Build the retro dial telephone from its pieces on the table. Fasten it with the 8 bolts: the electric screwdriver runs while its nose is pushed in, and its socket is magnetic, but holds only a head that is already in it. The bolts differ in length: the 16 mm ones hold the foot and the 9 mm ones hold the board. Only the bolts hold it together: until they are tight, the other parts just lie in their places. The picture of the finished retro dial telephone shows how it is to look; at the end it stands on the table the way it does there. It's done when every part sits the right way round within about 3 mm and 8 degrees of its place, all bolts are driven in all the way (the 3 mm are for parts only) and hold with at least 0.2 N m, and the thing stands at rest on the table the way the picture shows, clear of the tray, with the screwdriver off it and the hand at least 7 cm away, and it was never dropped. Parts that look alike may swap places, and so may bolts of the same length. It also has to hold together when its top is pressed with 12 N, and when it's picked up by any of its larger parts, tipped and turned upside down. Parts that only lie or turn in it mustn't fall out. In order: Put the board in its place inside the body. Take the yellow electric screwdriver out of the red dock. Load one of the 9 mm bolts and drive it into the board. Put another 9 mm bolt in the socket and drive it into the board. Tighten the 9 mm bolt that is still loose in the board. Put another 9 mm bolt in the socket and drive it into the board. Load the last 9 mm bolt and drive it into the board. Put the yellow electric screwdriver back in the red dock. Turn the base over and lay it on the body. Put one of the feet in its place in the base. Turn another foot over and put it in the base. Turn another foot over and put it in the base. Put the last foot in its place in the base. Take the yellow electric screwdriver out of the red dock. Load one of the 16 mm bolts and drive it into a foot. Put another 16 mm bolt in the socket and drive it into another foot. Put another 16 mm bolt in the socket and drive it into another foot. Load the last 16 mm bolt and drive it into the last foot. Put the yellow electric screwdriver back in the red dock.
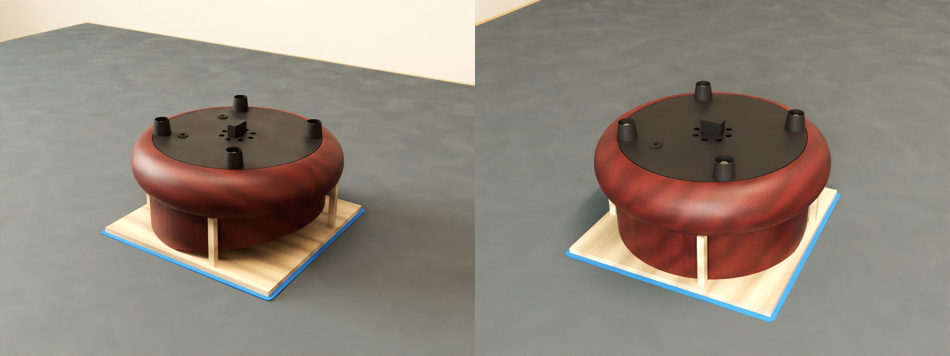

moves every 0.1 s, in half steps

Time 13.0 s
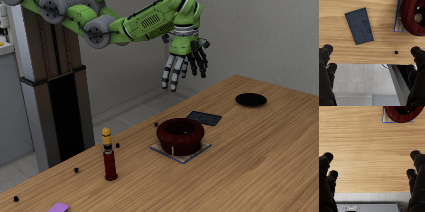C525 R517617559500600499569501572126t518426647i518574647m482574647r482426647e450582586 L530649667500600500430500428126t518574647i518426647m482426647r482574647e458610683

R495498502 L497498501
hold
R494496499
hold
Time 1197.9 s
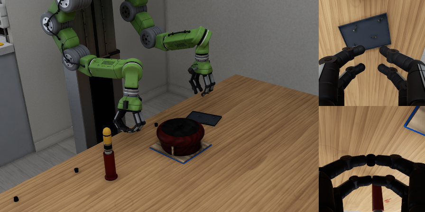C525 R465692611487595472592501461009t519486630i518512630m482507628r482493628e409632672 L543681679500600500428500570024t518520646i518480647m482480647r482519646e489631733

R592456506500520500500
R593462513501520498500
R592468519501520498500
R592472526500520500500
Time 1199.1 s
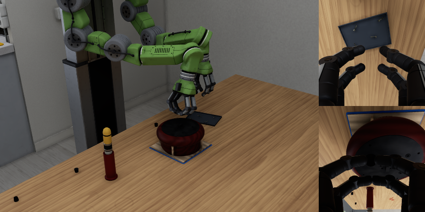C525 R515683626477595478571501430009t519486630i518512630m482507628r482493628e454619659 L543681679500600500428500570024t518520646i518480647m482480647r482519646e489631733

hold
hold
hold
hold
hold
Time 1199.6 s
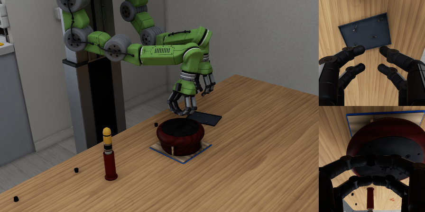C525 R515683626477595478571501430009t519486630i518512630m482507628r482493628e454619659 L543681679500600500428500570024t518520646i518480647m482480647r482519646e489631733

hold
hold
hold
hold
hold
hold
hold
hold
hold
hold
hold
hold
Rt500504498
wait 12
Ri501493496
hold
hold
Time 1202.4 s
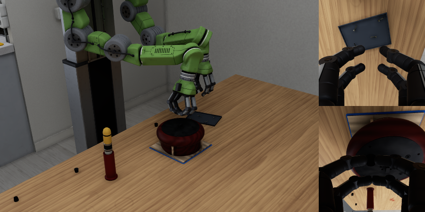C525 R515683626477595478571501430009t519486630i518512630m482507628r482493628e454619659 L543681679500600500428500570024t518520646i518480647m482480647r482519646e489631733

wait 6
Ri501493496
Ri501493496
Ri501493496
Ri501493496
Ri501493496
Ri501493496
Ri501493496
Ri501493496
Ri501493496
Ri501493496
Ri501493496
Ri501493496
Ri501493496
Ri501493496
Ri501493496
Ri501493496
Ri501493496
Ri501493496
Ri501493496
Ri501493496
Ri501493496
Ri501493496
Ri501493496
Ri501493496
Ri501493496
Ri501493496
Ri501493496
Ri501493496
Ri501493496
Ri501493496
Ri501493496
Ri501493496
Ri501493496
Ri501493496
Ri501493496
Ri501493496
Ri501493496
Ri501493496
Ri501493496
Ri501493496
Ri501493496
Ri501493496
Ri501493496
Ri501493496
Ri501493496
Ri501493496
Ri501493496
Ri501493496
Ri501493496
Ri501493496
Ri501493496
Ri501493496
Ri501493496
Ri501493496
Ri501493496
Ri501493496
Ri501493496
Ri501493496
Ri501493496
Ri501493496
Ri501493496
Ri501493496
Ri501493496
Rt500504499i501493496
Ri501493496
Ri501493496
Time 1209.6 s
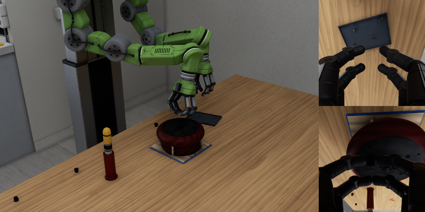C525 R515683626477595478571501430009t519486631i518512630m482507628r482493628e454619659 L543681679500600500428500570024t518520646i518480647m482480647r482519646e489631733

Ri501493496
Ri501493496
Ri501493496
Ri501493496
Ri501493496
Rt499504498i501493496
Ri501493496
Ri501493496
